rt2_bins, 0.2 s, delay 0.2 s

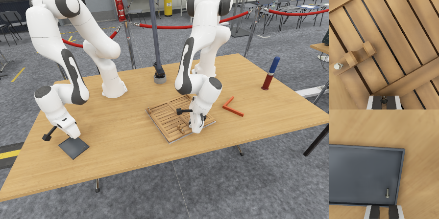R 450 -595 800, 0 0 -100, -74 -68 0, 11. L 552 54 794, -9 -33 -94, -97 26 0, 6. Camera 1155 -205 1467, -74 14 -65, 23 97 -5

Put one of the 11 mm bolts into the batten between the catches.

0 128 128 128 127 128 128 219 128 128 128 128 128 128 188
